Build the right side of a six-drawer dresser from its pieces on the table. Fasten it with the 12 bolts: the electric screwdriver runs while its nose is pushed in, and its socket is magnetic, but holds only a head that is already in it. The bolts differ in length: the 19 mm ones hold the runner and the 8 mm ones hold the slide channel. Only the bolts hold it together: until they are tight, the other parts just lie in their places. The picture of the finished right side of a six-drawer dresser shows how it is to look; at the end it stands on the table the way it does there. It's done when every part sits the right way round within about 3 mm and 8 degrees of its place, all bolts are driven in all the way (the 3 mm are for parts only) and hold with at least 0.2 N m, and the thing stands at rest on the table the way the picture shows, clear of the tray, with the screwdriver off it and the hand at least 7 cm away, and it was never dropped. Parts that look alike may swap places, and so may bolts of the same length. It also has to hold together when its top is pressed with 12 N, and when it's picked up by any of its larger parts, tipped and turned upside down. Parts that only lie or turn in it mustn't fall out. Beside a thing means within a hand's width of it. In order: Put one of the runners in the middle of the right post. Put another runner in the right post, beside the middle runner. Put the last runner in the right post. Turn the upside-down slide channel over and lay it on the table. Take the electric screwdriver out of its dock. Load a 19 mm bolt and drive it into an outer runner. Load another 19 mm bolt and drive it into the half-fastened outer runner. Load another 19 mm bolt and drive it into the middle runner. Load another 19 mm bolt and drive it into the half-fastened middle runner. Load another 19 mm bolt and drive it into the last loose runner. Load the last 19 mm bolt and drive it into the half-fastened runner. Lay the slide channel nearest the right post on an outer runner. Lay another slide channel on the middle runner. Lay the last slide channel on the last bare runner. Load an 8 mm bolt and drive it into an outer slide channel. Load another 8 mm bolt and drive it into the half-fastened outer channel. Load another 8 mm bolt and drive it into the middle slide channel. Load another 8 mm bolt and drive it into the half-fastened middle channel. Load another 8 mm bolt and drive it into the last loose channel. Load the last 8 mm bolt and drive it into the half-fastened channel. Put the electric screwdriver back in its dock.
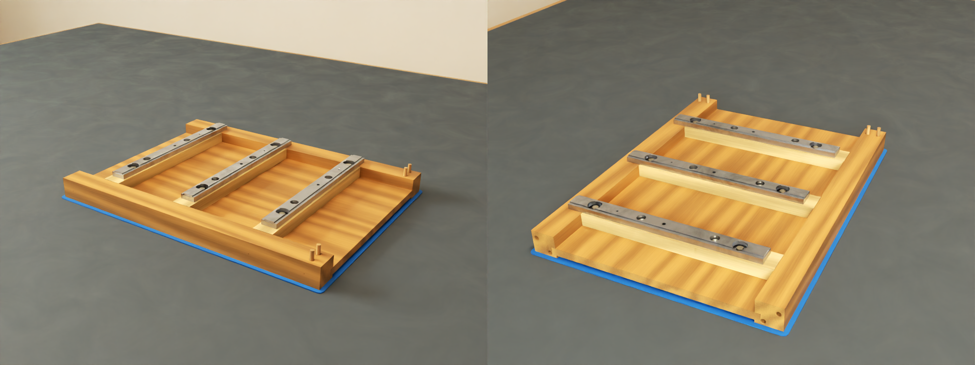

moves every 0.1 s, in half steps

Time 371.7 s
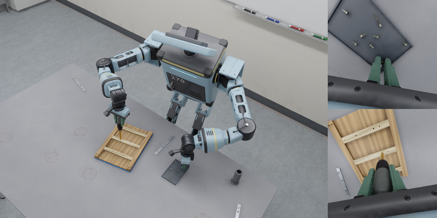C545 R459824542500600500412500548031e432781613 L554864501500600500505500600009e628792514

R500514500 L500502500
L500504500
L500506500
R500508500
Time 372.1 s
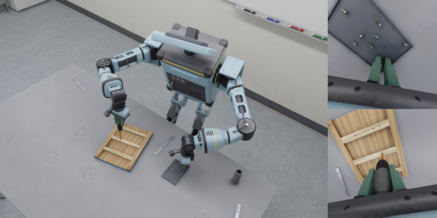C545 R459825542500600500412500548031e432781613 L554865501500600500505500600009e628792514

hold
hold
R500510500
hold
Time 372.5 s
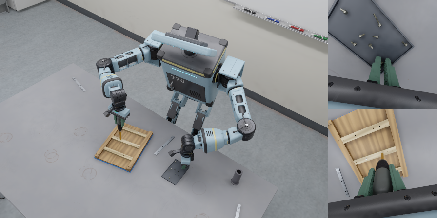C545 R459825542500600500412500548031e432781613 L554865501500600500505500600009e628792514

hold
L498500498
hold
hold
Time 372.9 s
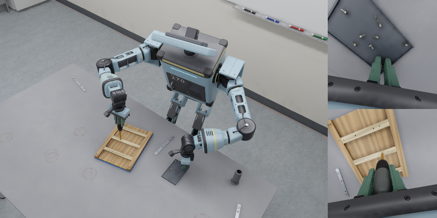C545 R459825542500600500412500548031e432781613 L554865501500600500505500600009e627792514

L500500500
R500510500
hold
hold
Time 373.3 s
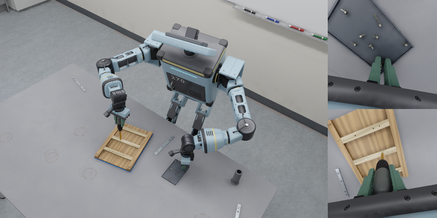C545 R459826542500600500412500548031e432782613 L554865501500600500505500600009e627792514

hold
hold
hold
hold
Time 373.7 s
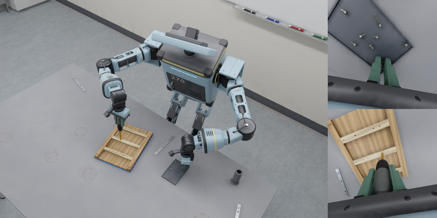C545 R459826542500600500412500548031e432782613 L554865501500600500505500600009e628792514

hold
hold
hold
R500510500
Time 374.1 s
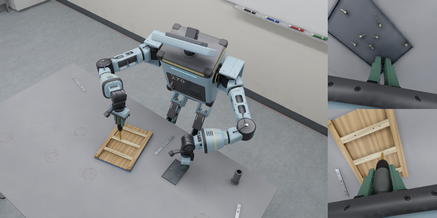C545 R459826542500600500412500548031e432782613 L554865501500600500505500600009e628792514

hold
hold
hold
hold
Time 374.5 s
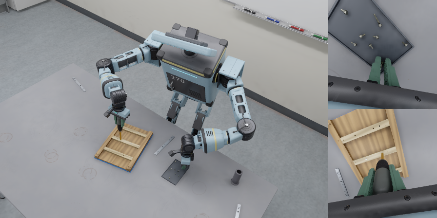C545 R459826542500600500412500548031e432782613 L554865501500600500505500600009e628792514

hold
hold
hold
R500510500
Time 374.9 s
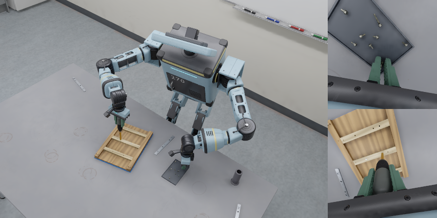C545 R459826542500600500412500548031e432782613 L554865501500600500505500600009e628792514

hold
hold
hold
hold
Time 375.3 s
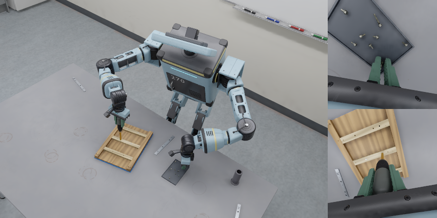C545 R459826542500600500412500548031e432782613 L554865501500600500505500600009e628792514

hold
R500510500
hold
hold
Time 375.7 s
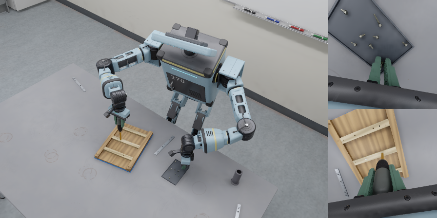C545 R459827542500600500412500548031e432782613 L554865501500600500505500600009e628792514

hold
hold
hold
hold
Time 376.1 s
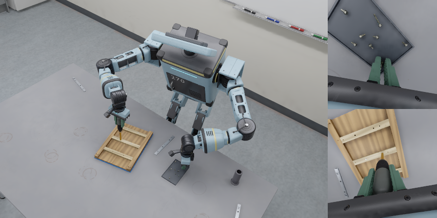C545 R459827542500600500412500547031e432782613 L554865501500600500505500600009e628792514

hold
hold
R500510500
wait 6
R500504500
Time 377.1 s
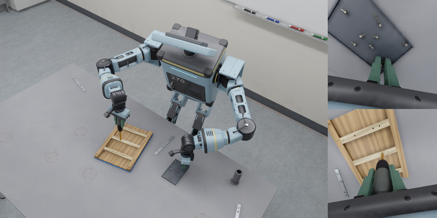C545 R459827542500600500412500548031e432782613 L554865501500600500505500600009e628792514

R500500500
R500500500
hold
hold
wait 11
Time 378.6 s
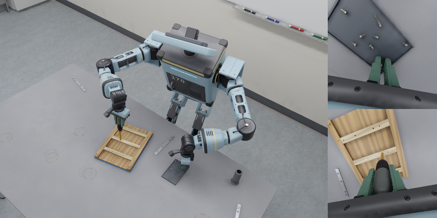C545 R459826542500600500412500548031e432782613 L554865501500600500505500600009e628792514

L500500500500500500497
hold
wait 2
L500498500500500500497
L500494500
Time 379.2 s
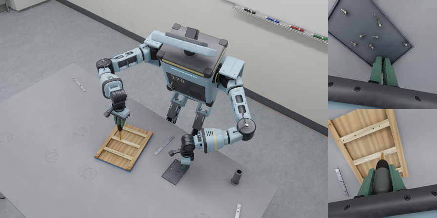C545 R459826542500600500412500548031e432782613 L554865501500600500505500600006e628792514

R500502500 L496490498
R500494500 L490488497
R500482502 L484492496
R500462502 L486502496
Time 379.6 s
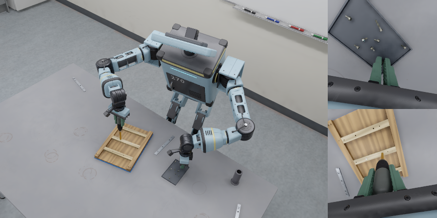C545 R459824542500600500412500548031e432781613 L551863500500600500505500600006e626791513

R504450502499500496500 L490510497
R514450504497500492500e496476503 L496512500e492500497
R522454505494500487500 L498508500
R533460508489500478500 L500504500
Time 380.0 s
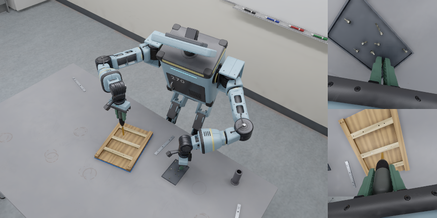C545 R463813543508600496413509548031e431777614 L551865500500600500505500600006e624791513

R541466511485500472500 L500502500500500500504
R545474512484500470500
R547476510482500468500 L502500500
R549478510484500468500 L510500499
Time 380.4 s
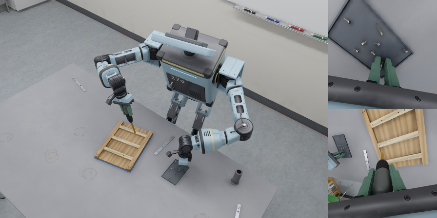C545 R473808545531594483418535545031e428780621 L551865500500600500505500600010e624792513

R547480510484500470500 L516500500500498500500
R545484508485500472500 L518500500
R537488507487500476500 L516500500
R526494505492500483500
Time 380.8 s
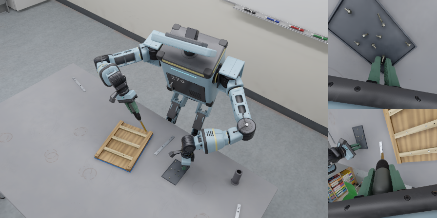C545 R482805547548584474427555540031e426785627 L554865499500600500504500600010e628791513

R514496504495500489500
R506498501 L500502500
L500504500
hold
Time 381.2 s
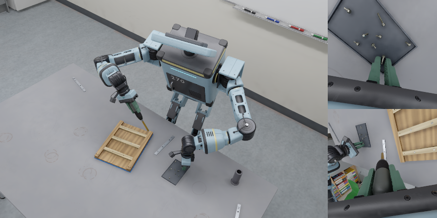C545 R483804547551582473428558539031e426786628 L554865499500600500505500600010e628791513

hold
hold
R500498500
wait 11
L500500500500498500490
hold
hold
